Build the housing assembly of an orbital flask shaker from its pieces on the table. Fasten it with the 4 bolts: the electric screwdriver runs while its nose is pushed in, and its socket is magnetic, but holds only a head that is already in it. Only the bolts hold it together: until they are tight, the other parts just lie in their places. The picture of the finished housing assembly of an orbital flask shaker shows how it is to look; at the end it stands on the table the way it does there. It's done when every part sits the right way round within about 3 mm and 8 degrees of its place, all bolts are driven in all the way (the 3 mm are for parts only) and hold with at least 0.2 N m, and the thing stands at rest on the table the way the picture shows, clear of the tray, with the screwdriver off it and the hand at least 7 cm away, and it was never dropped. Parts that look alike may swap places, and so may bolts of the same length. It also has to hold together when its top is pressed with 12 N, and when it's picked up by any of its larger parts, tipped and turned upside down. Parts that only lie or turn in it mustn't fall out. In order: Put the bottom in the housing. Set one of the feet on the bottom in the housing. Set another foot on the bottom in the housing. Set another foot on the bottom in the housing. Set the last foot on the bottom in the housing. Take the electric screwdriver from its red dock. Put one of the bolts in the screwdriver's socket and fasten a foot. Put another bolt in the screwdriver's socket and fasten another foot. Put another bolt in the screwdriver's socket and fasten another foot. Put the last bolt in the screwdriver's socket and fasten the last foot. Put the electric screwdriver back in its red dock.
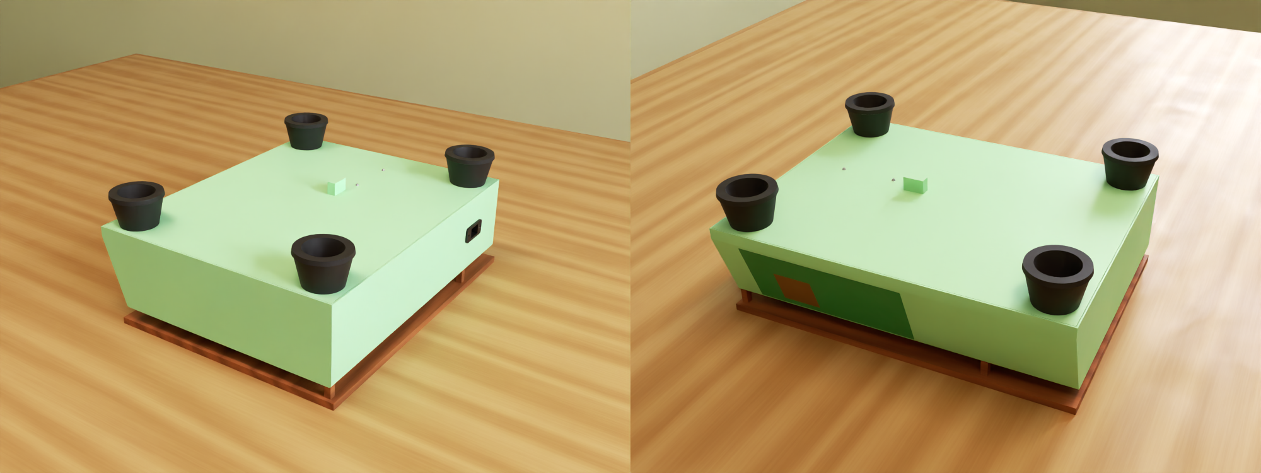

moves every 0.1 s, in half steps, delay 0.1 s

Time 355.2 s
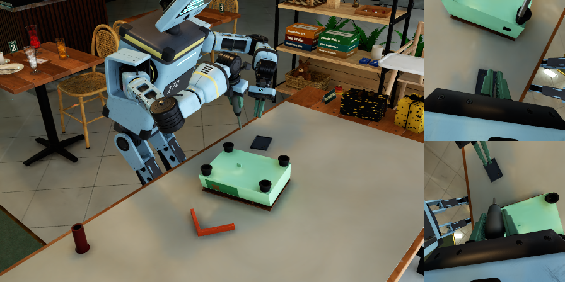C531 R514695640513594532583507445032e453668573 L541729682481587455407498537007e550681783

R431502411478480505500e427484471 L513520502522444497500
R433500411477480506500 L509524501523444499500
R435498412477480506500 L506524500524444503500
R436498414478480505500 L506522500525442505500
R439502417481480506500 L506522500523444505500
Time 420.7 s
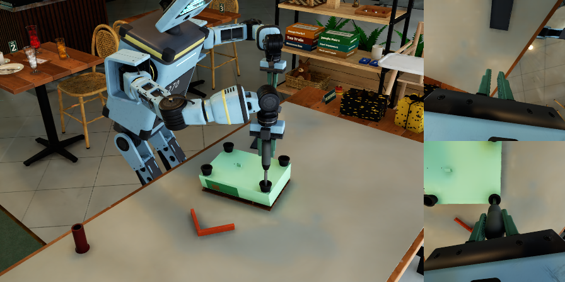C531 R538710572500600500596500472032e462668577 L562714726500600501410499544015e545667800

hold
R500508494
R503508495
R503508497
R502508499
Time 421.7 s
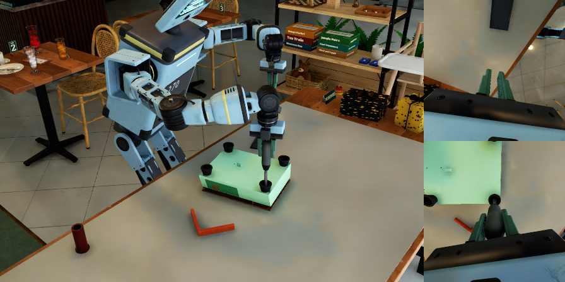C531 R538711572501600500596499472032e462668577 L562714726500600501410499544015e545667800

hold
R501508497
hold
hold
hold
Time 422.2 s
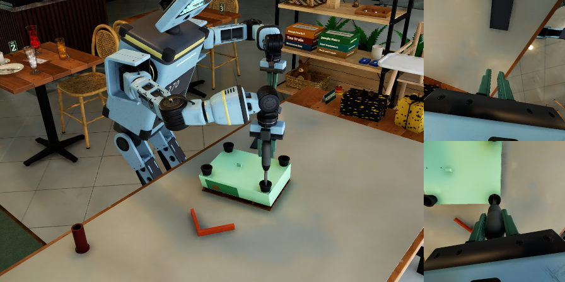C531 R538711572500600500596500472032e462668577 L562714726500600501410499544015e545667800

hold
hold
hold
hold
hold
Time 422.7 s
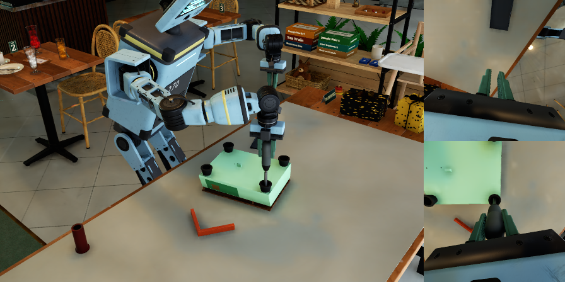C531 R538711572500600500596500472032e462668577 L562714726500600501410499544015e545667800

hold
hold
hold
hold
R499508498
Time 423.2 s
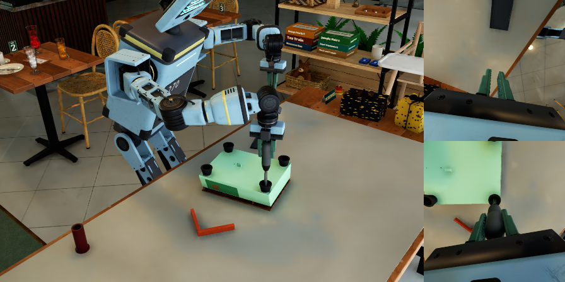C531 R538711572500600500596500472032e462668577 L562714726500600501410499544015e545667800

hold
R499510498
R499510498
R499510498
R499510498
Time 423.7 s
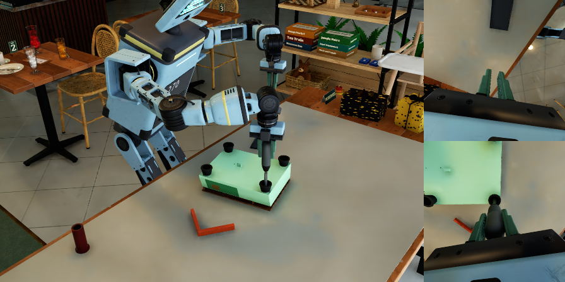C531 R538712572501600500596500472032e461669577 L562714726500600501410499544015e545667800

R499512498
hold
hold
R499512498
hold
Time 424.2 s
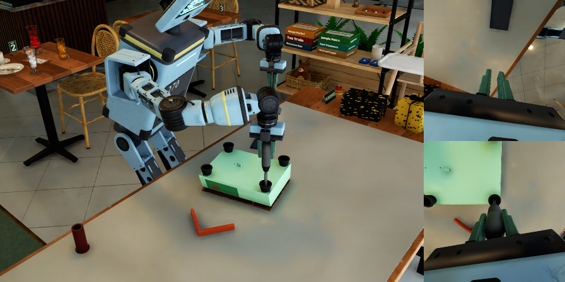C531 R538712572501600500596499472032e461669577 L562714726500600501410499544015e545667800

hold
hold
R499512498
hold
hold
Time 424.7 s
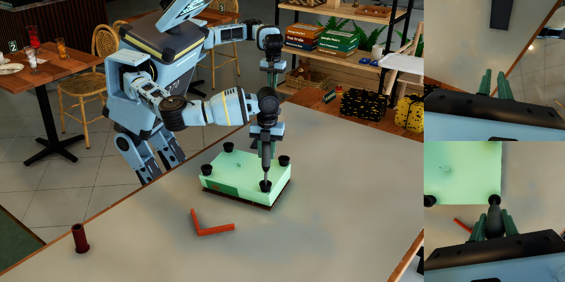C531 R538712572501600500596499472032e461669577 L562714726500600501410499544015e545667800

hold
R499514498
hold
hold
R499512498
hold
hold
hold
hold
hold
hold
R499514498
hold
hold
R499512498
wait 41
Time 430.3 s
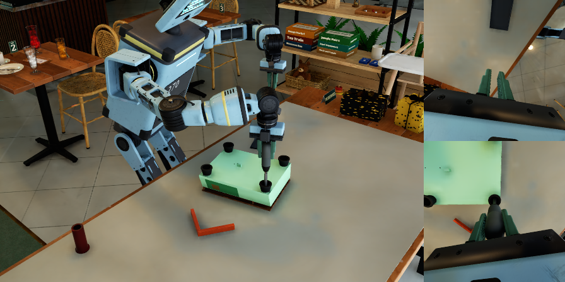C531 R538712572501600500596499472032e461669577 L562714726500600501410499544015e545667800

hold
hold
hold
R499504498
R499484498
R490462503
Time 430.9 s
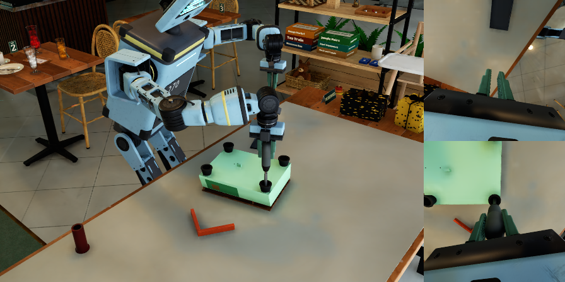C531 R538711572501600500596499472032e461669577 L562714726500600501410499544015e545667800

R469444514
R447446526
R427474534501500502500e436490466
R427496534
R444502527
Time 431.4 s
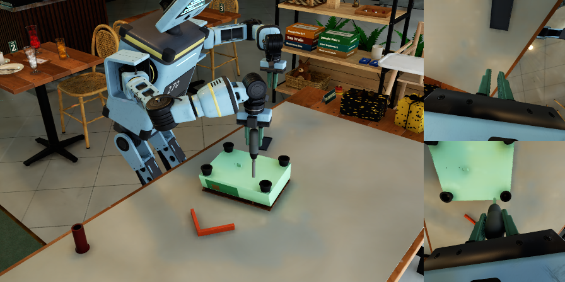C531 R525702578500600499596499472032e452665572 L562714726500600501410499544015e545667800

R466502518
R485500507
R496498501501500502500
L500500500
hold
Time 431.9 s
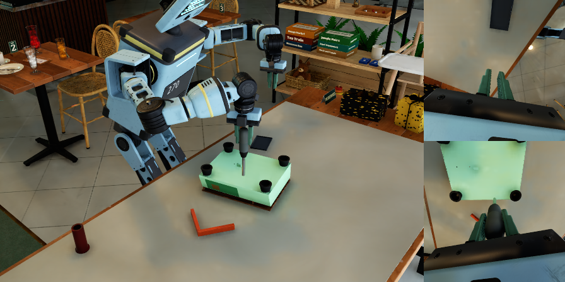C531 R519702581499600500596501472032e445666569 L562714725500600501410499544015e545667800

R500500500
B500500497
B500499490
B500498479
B501496468
B501495457
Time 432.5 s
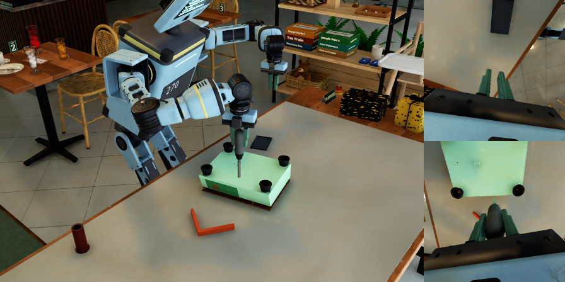C531 R513702576499600500595501468032e441666568 L563714719500600501412499548015e548667796

B501494448
B501494440
B501493433
B500492429
B500492425
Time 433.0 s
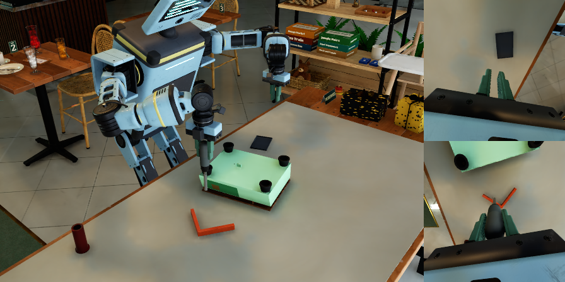C531 R480702558499600500585501448032e410666566 L560714687500600501425499566015e562667767

B501492423
B501492423
B501492424
B501492426
B501492432
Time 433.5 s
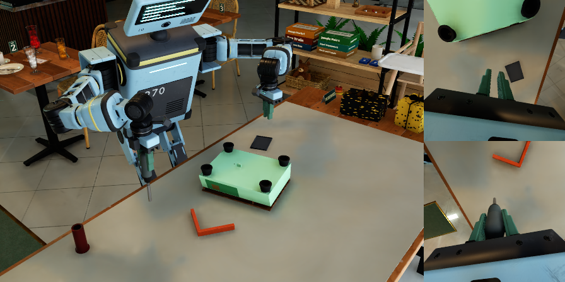C531 R432702547499600500566501425032e368666575 L546714646500600501448499585015e571667723

B501493438
B501494445
B500495453
B500496464
B500498474
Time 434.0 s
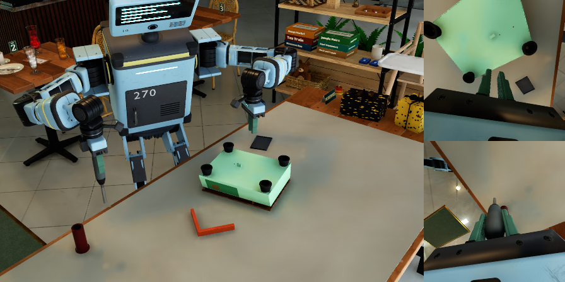C531 R394702548500600501548501412032e334666592 L528714619500600501468499595015e568667684

B500499486
hold
hold
hold
hold
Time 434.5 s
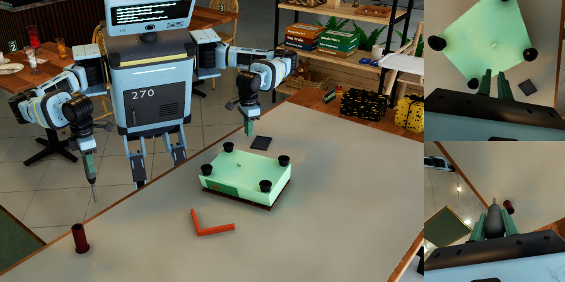C531 R391702548500600501546501411032e332666594 L525714617500600501470499596015e568667681

hold
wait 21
R496500493
R489502480
R479504463
R471504442
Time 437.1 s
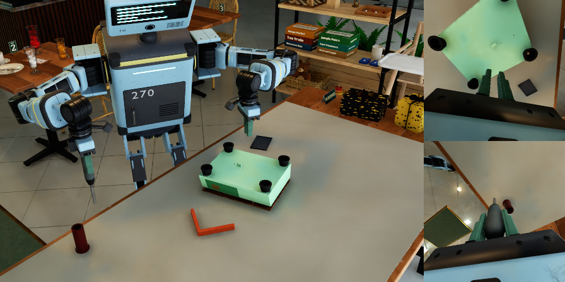C531 R390703546500600501546501411032e332666594 L525714617500600501470499596015e568667681

R465502432497500499500
R466502429
R469502439
R479504456
R487504475
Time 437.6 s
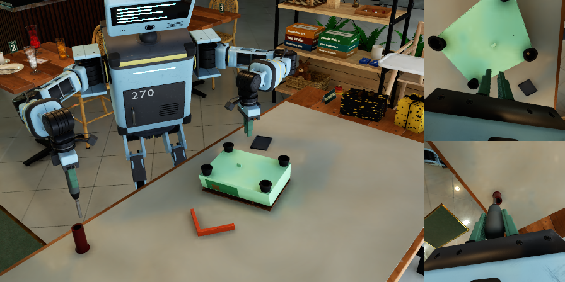C531 R381704529500600500546500411032e337665591 L525714617500600501470499596015e568667681

R495500491
hold
hold
hold
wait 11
R500502500
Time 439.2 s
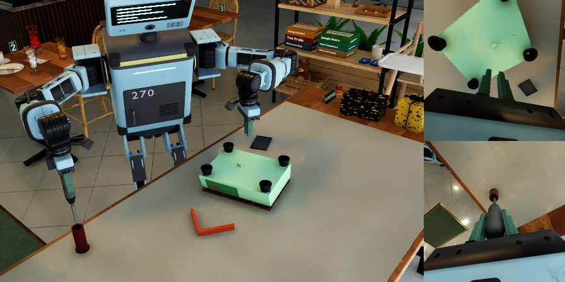C531 R379705526500600500546500411032e339664591 L525714617500600501470499596015e568667681

R497516503
R495532504
R497546503
R498554501
R496560499
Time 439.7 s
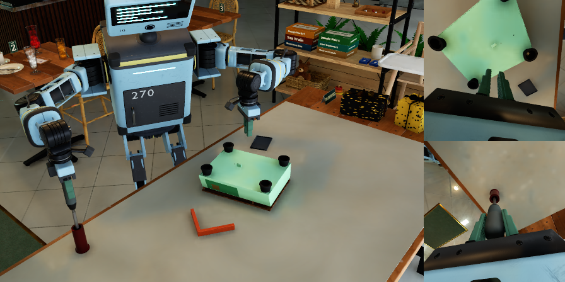C531 R378713527500600500546500411032e337668591 L525714617500600501470499596015e568667681

R496560499
R498560501
R500556500
R501542497
R502530499
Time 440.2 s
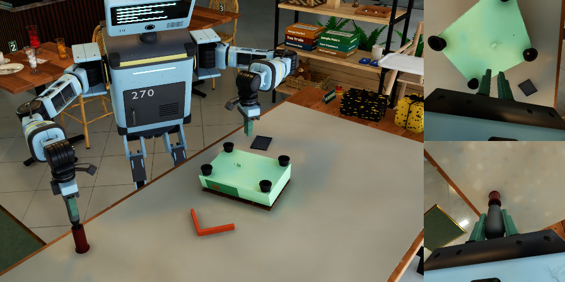C531 R378729526500600500546500411032e337675592 L525714617500600501470499596015e568667681

R502520499
R502514499
R499508498
R499504498
hold
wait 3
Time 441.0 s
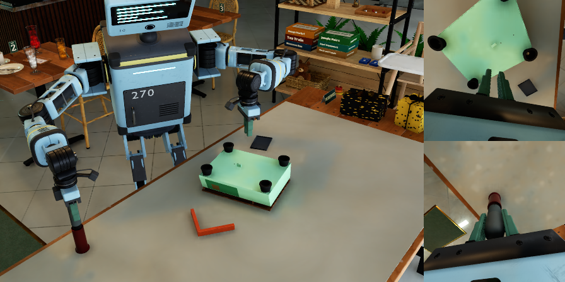C531 R378733526500600500546500411032e338677592 L525714617500600501470499596015e568667681

R499504498498500501528
hold
hold
hold
hold
R500484500
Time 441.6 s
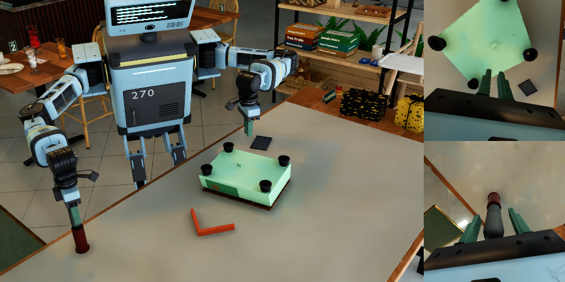C531 R378734526500600499546499411060e338677592 L525714617500600501470499596015e568667681

R500466500
R502442499
R502424499
R500414500
R498416501
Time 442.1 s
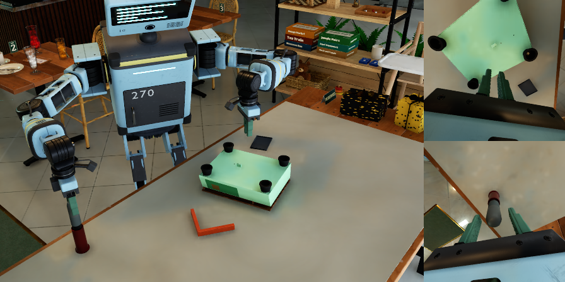C531 R378722526500600499546499411060e337672592 L525714617500600501470499596015e568667681

R499432503
R503454501
R502476499
hold
hold
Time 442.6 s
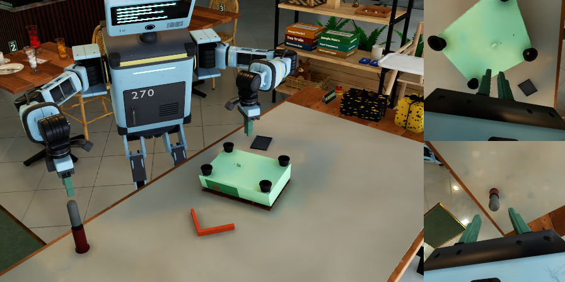C531 R378706526500600499546499411060e338666591 L526714617500600501470499596015e568667681

hold
hold
hold
hold
hold
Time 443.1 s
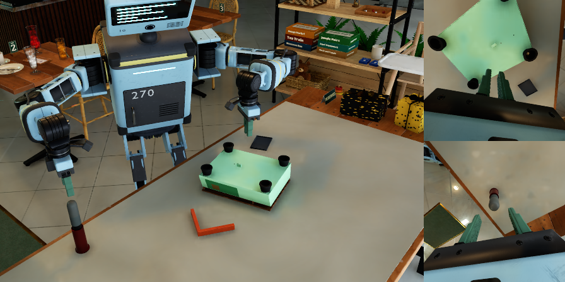C531 R378706526500600499546499411060e338666591 L525714617500600501470499596015e568667681

hold
hold
hold
hold
hold
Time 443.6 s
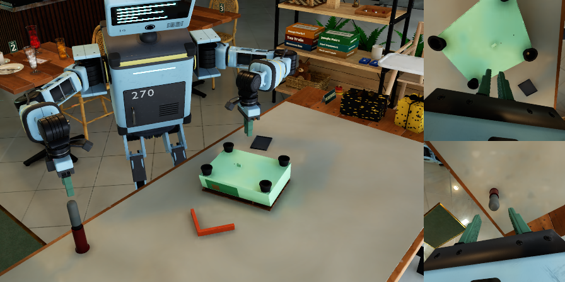C531 R378706526500600499546499411060e338666591 L525714617500600501470499596015e568667681

done
